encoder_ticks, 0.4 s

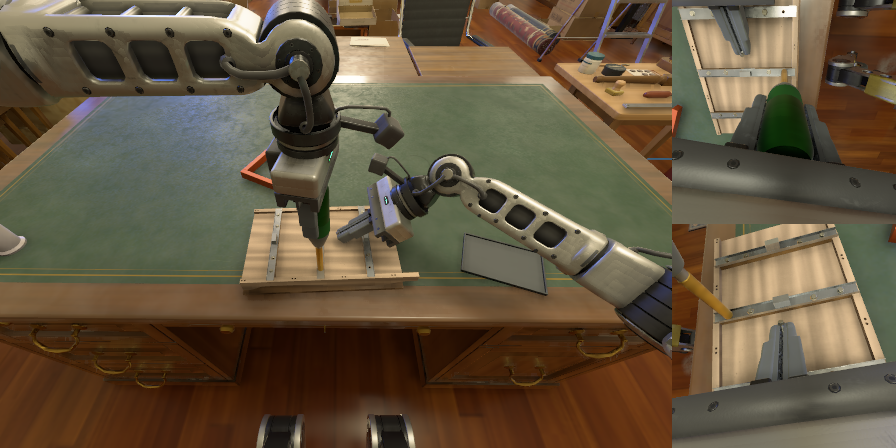R joints 44 34 -56 94 -88 62 -54, 439 -18 52, -3 76 -65, 100 4 1, 2. L joints 98 22 -92 108 -83 88 -16, 373 29 174, 0 0 -100, -98 20 0, 37. Torso joints 356. Base. Head 0 50. Camera 117 0 465, 64 0 -77, 0 -100 0
2546,2434,1409,3115,1043,2751,1433,2,3160,2297,999,3271,1103,3054,1862,37,356,0,0,2048,2047,2617

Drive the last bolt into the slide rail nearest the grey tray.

2547,2434,1409,3114,1043,2752,1433,0,3155,2297,996,3270,1099,3050,1860,0,356,0,0,2048,2048,2617
